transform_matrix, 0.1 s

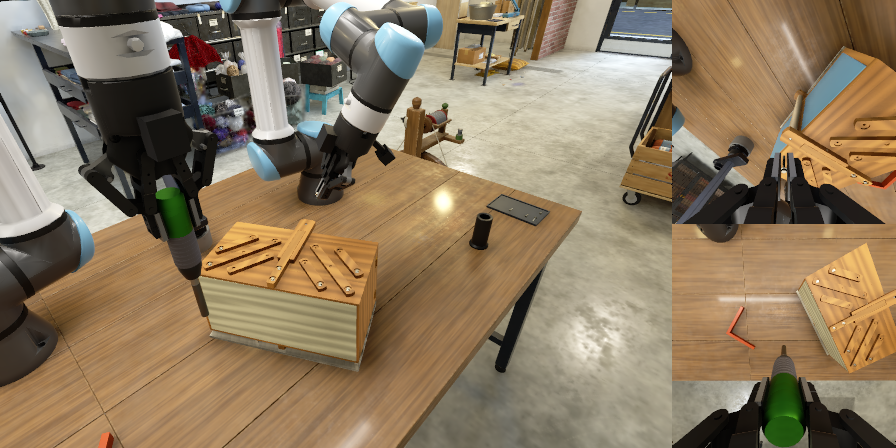R 475 -182 396, 1 0 -100, 0 100 0, 31. L 387 136 264, -38 -23 -89, 82 -52 -22, 6. Camera 854 -306 619, -58 58 -57, 72 70 -3
right matrix: -1.000 0.001 0.006 0.475 0.001 1.000 0.000 -0.182 -0.006 0.000 -1.000 0.396; gripper: 0.031
left matrix: 0.416 0.824 -0.384 0.387 0.822 -0.522 -0.228 0.136 -0.388 -0.221 -0.895 0.264; gripper: 0.006

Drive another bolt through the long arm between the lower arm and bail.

right matrix: -1.000 0.001 0.006 0.475 0.001 1.000 0.002 -0.181 -0.006 0.002 -1.000 0.396; gripper: 0.021
left matrix: 0.606 0.710 -0.358 0.377 0.687 -0.695 -0.212 0.091 -0.400 -0.118 -0.909 0.256; gripper: 0.000
